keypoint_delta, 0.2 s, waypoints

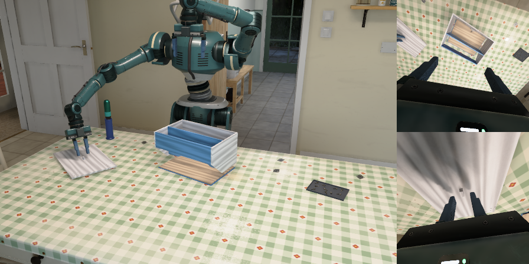R -550 710 1555, 20 93 -29, 82 0 57, 34. L -39 239 1497, 0 100 0, 94 0 -33, 110. Base. Camera 757, 0 36 93, 100 0 0

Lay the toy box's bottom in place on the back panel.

R500501500500501500500501500 L500500500
